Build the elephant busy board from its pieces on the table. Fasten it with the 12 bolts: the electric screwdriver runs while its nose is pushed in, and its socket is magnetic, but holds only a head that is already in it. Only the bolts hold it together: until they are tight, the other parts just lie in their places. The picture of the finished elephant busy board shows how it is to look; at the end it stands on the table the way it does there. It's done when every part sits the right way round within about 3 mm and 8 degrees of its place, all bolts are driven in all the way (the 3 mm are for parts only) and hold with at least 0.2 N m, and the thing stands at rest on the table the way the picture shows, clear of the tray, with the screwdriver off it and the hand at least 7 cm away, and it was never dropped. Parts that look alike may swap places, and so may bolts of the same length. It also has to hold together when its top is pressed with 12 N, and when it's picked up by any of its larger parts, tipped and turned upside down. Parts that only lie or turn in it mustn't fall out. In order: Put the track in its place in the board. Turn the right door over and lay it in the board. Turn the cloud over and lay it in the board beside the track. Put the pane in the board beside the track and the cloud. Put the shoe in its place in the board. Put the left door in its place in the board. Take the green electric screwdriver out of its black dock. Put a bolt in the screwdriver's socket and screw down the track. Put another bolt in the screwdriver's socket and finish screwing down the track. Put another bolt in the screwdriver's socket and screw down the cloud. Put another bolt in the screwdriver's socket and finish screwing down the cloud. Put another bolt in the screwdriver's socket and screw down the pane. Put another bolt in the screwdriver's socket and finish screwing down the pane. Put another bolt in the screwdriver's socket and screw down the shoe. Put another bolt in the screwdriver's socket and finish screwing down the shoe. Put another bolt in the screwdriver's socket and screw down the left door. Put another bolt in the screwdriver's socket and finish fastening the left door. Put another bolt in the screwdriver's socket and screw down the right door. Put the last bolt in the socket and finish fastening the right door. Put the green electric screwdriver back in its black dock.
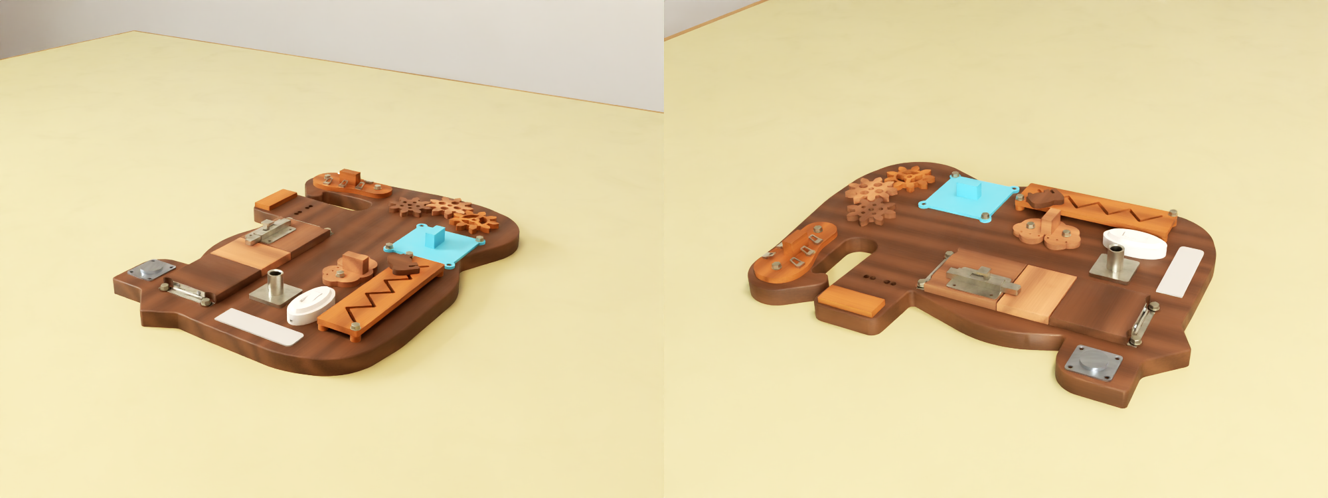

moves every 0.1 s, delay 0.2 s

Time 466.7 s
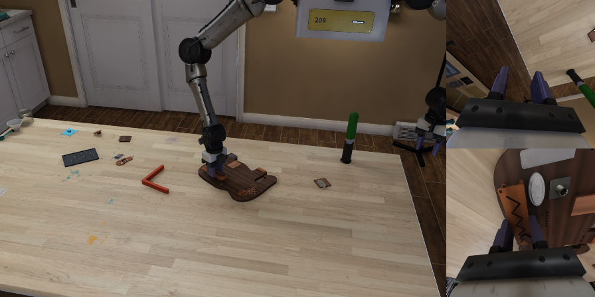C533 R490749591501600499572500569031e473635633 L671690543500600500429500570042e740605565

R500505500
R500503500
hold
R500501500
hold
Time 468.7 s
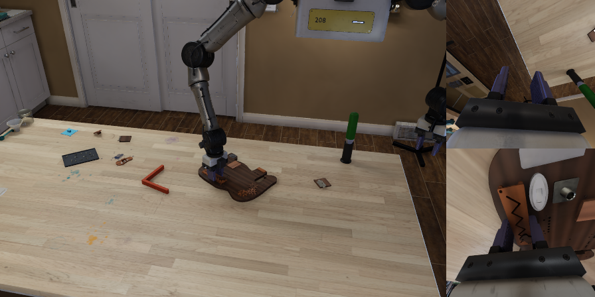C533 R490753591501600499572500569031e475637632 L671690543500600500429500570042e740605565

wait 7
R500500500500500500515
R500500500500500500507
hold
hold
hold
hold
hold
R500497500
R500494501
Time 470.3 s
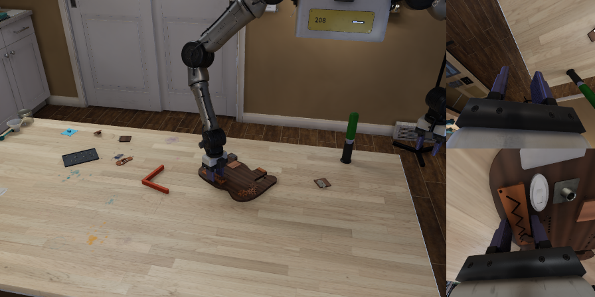C533 R490753591501600499572500569038e475637632 L671690543500600500429500570042e740605565

R500489501
R500485500500500500530
R500484499
R500486500
R500492501
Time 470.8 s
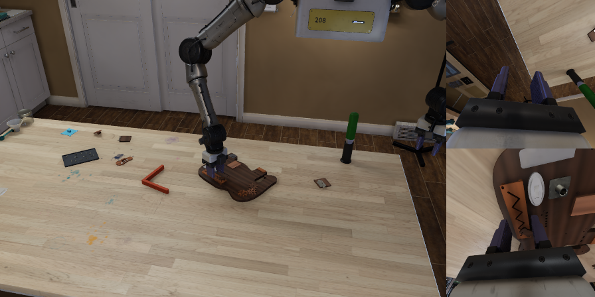C533 R490747591500600499572500569038e472633634 L671690543500600500429500570042e740605565

hold
R500500500
hold
hold
hold
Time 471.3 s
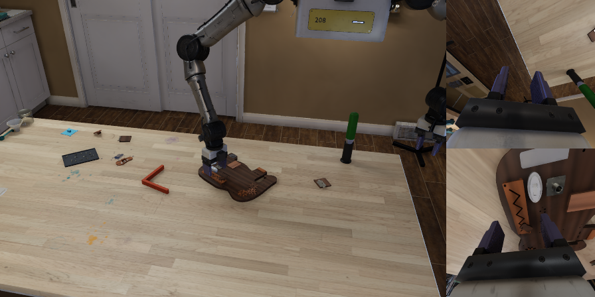C533 R490745592501600499572500569068e470632635 L671690543500600500429500570042e740605565

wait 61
R500496499
R500492500
R499489504500501500500
R499488511500504500500
R501490522500507500500
R502494532500510500500
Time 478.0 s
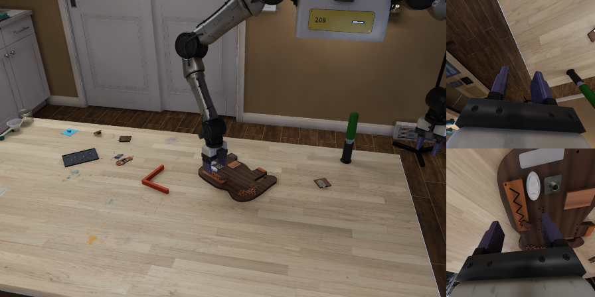C533 R490740593500600499574500568068e468628637 L671690543500600500429500570042e740605565

R502499543500513499500
R501502549500516500500
R502504553501517500500
R504504552501517500500
R503505551500517500500
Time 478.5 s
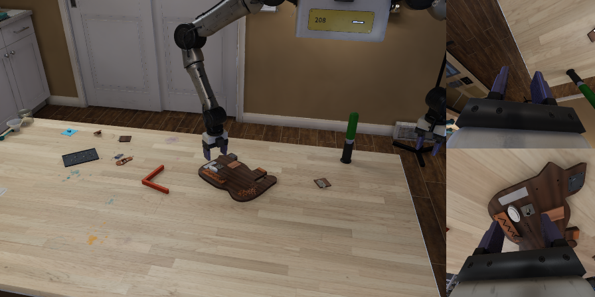C533 R491740616500600499588500547068e468623650 L671690543500600500429500570042e740605565

R502507552500517500500
R502507552500517500500
R502507550501516500500e513497527
R501506545501515500500
R501506537500513501500
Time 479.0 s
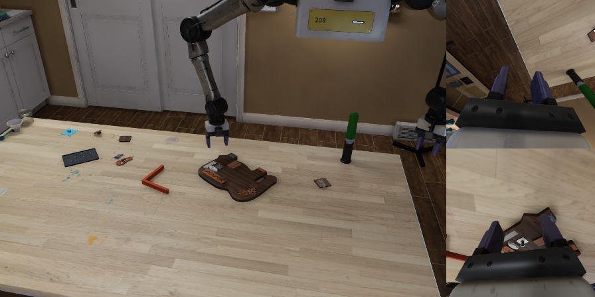C533 R492743643500600500598500518068e473620665 L671690543500600500429500570042e740605565

R500504527500509501500
R500503517500506500500
R499501507
hold
hold
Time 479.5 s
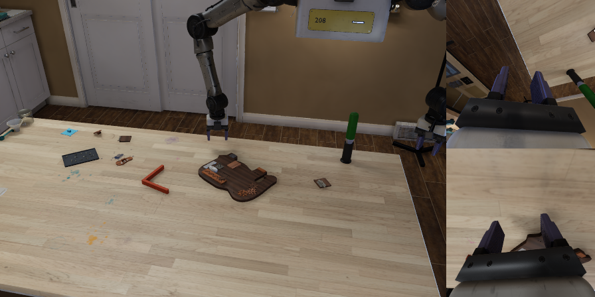C533 R492745656500600500600500503068e478620673 L671690543500600500429500570042e740605565

hold
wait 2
B500497500
B500491500
B501482500
B501472500
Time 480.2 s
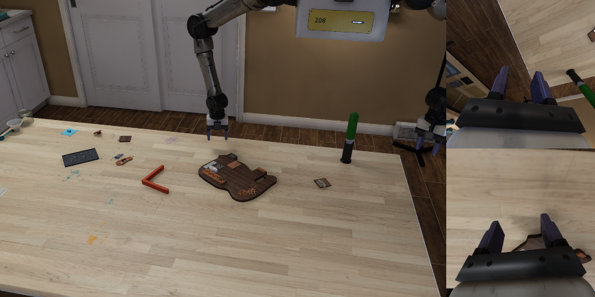C533 R491745656500600500600500503068e477620673 L670690543500600500429500570042e739605566

B501462500
R498499502 B501454500
B501448500
B502442499
L500500500 B502436499
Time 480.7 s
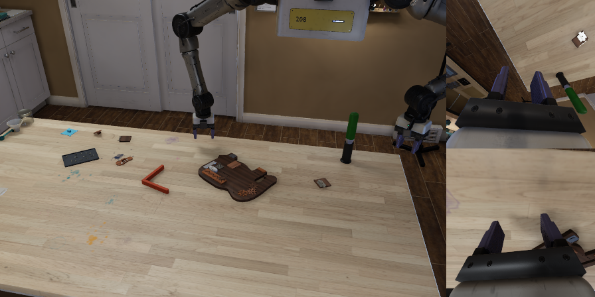C533 R470745660500600500600500503068e457620677 L650690548500600500429500570042e719605570

B502433500
B502430500
B502429500
B502429500
B502430500
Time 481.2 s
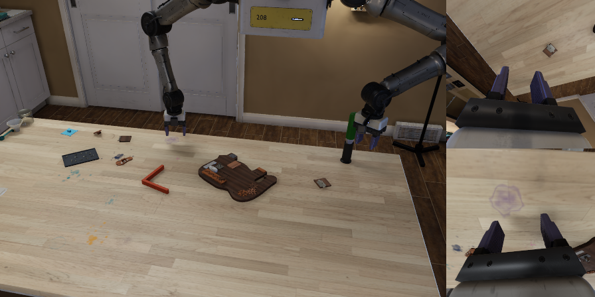C533 R435745668500600500600500503068e422620684 L615690555500600500429500570042e684605577

B502433499
B502436499
B502442500
B501448500
B501455500
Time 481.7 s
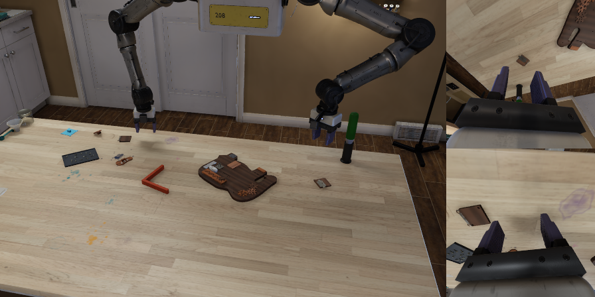C533 R401745675500600500600500503068e388620691 L580690561500600500429500570042e649605583

B501463500
B501471500
B501480500
B500490500
hold
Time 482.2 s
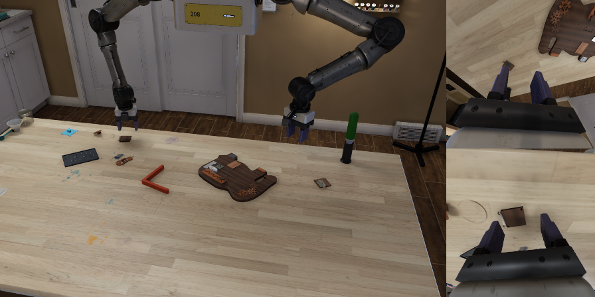C533 R383745679500600500600500503068e370620695 L562690565500600500429500570042e631605587

hold
hold
hold
hold
hold
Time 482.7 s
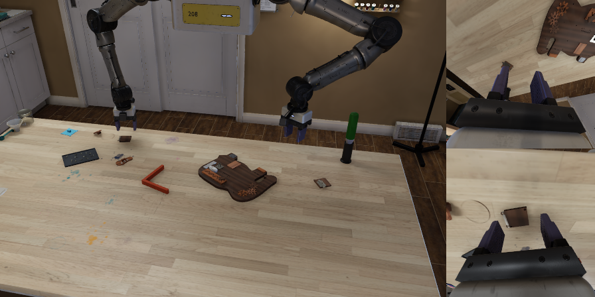C533 R383745679500600500600500503068e370620695 L562690565500600500429500570042e631605587

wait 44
R500500500500500500505
R499502499
R498506497
R495513495
R493518493499500500497
R493520492
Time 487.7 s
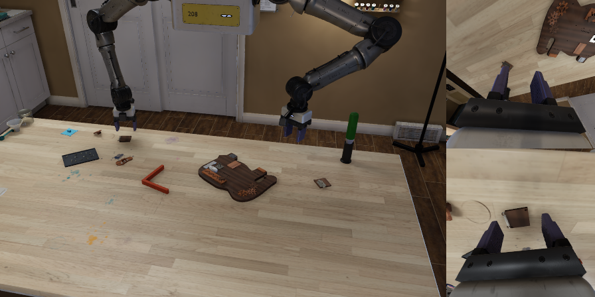C533 R382747678500600500600500503073e370622694 L562690565500600500429500570042e631605587

R495519493
R497515495
R499510497
R500505499
hold
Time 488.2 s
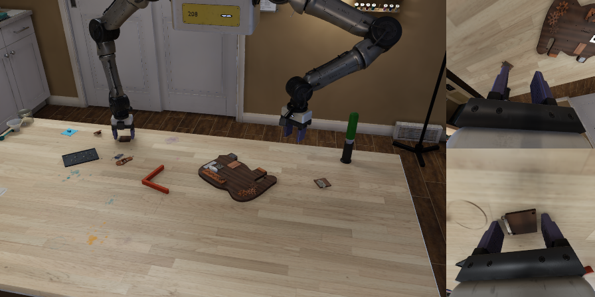C533 R379756675500600499600500503070e373630688 L562690565500600500429500570042e631605587

hold
R500500501500501500460
R500500500500501500460
R500500500500500500460
hold
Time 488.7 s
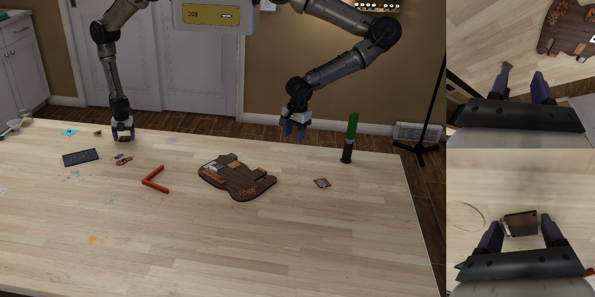C533 R380757675500600499600500502070e373630688 L562690565500600500429500570042e631605587

R500500500500500500460
R500500500500500500460
R500500500500500500490
R500500500500500500490
R500500500500500500490
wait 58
R500499500 L498501500500500501525
R500495500 L492502501501502503500
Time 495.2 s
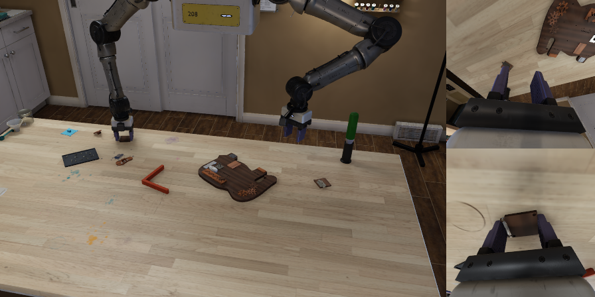C533 R379757675500600499600500502058e373630688 L562690565500600500429500570042e631605587

R499490500 L484505503501504507500
R499483500 L473509503502507513500
R502478498500502499500 L464513504503509517500
R505477494500507497500 L455515506503511522500
R508479489499513494500 L450516508502512525500
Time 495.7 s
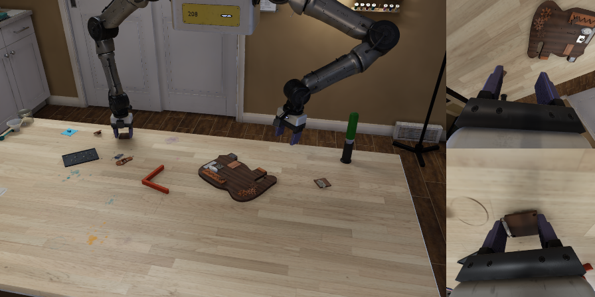C533 R380750674500600499600500501058e370624691 L552694567483599503437487576067e629610587

R514483484499520491500 L449515509501512526500
R520487479500526488500 L448515508500511526500
R524491473501529486500 L448514507499511527500
R523492471502529485500 L449514506498511527500
R521493474503527486500 L455512505498509524500
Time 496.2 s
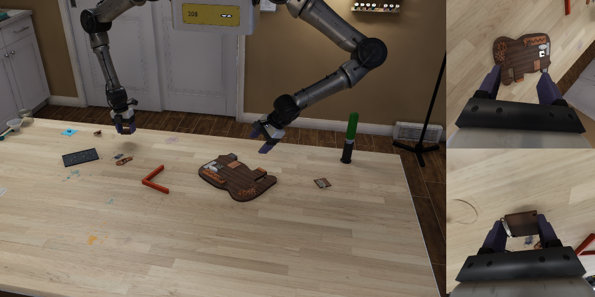C533 R388742665516599496592484464058e364619688 L524702571442581513467463587067e620625585

R519493476504525487500 L459512505497507522500
R520494477505524487500 L460512505496506521500e474533511
R519494475506525486500 L458513506496506522500
R520493474508526485500 L455513507496506524500
R521492472510527484500 L452513506494505527500
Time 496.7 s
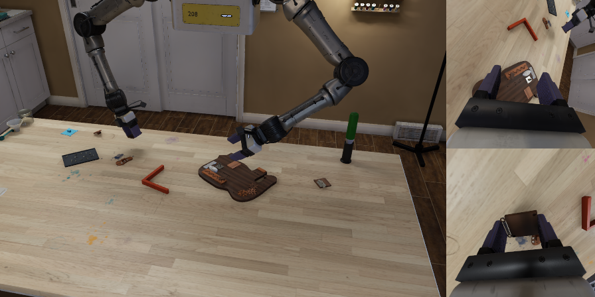C533 R399739652537593491558470425058e360620678 L502709573417552519496460592067e605641587

R524492471511527483500 L452512507493504528500
R525491471512527482500 L453512507494503526500
R524490471514526482500 L456512506494502523500
R524491470516526482500 L458510507495501518500
R524492470517525482500 L462508509496500512500
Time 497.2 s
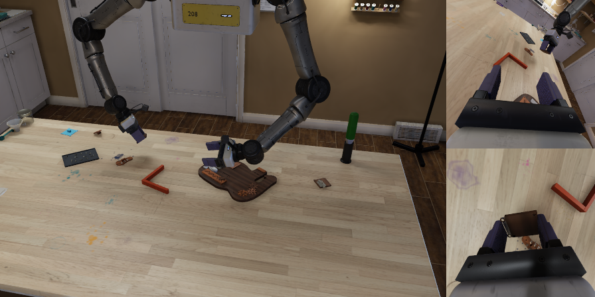C533 R411734637558581487506479402057e361625674 L477716576403511522519473595067e575662605

R525492470517523481500 L469504507498500506500
R523491471518522481500 L477501504499500502500e480503497
R522491472520521481500 L485500503
R522491472521519480500 L492500502
R521492472522518480500
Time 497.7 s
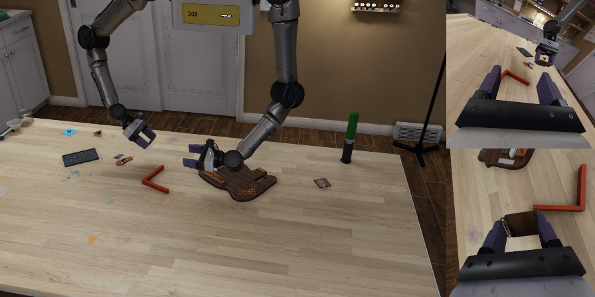C533 R424730622576563482464518409057e366633670 L462717579403500522522480595067e559666606

R521491471523517480500e508515481 L500500500
R521490471523515480500
R521489471524514480500
R522490472525512480500
R522491472526511480500 L500500500
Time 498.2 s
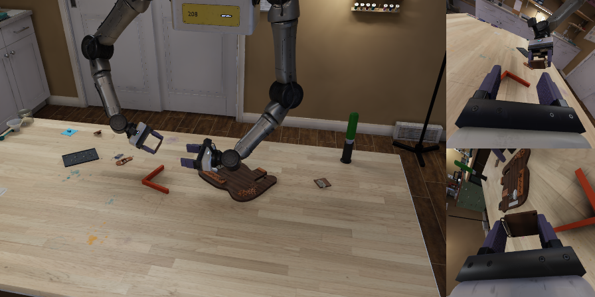C533 R435724607589540480456567440057e371641661 L461717580402500522522479595067e558666606

R522491471526509480500e518518482
R521490471526508479500e522519484
R522489471527507479500e525519485
R522490473526505480500e526519486
R520491475523503483500e524516485
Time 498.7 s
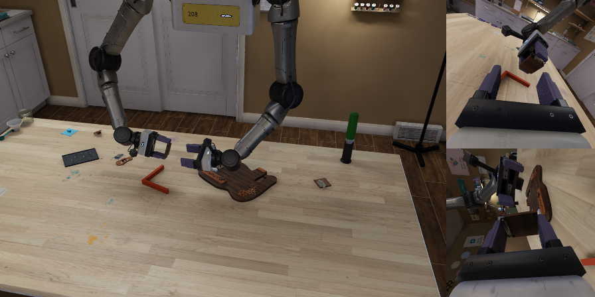C533 R447719591596515478481597487058e381651651 L461717580402501522522479595067e558666606

R516494480519502486500
R510496486514501490500
R505498492509500494500
R502498497504500497500
hold
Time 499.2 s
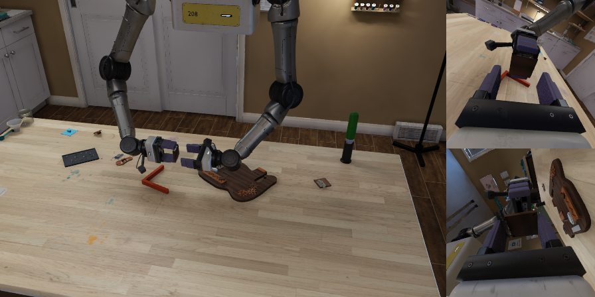C533 R454716582597500478504598519058e390656645 L461717580402501522522479595067e558666606

hold
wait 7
L500500500500500500494
L497500500
L494499501
L489498503500501501504
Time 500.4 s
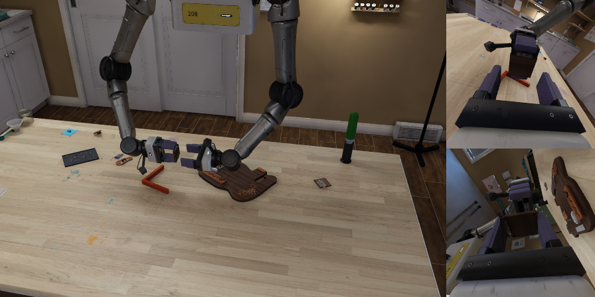C533 R454716582597499477505598519058e390656644 L461718580402501522522479595067e558666606

L486498504
L486498504
L489499504
L492500503
L495500501
